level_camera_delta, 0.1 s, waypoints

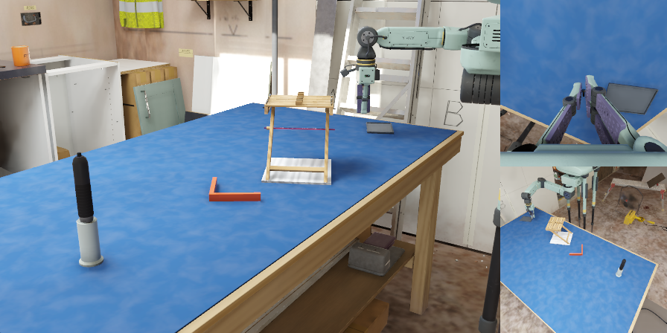R 391 420 1886, 1 100 -1, 4 1 100, 6. Base. Camera 529, 0 32 95, 100 1 0

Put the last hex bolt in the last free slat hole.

R465476468501497501494 B500500500
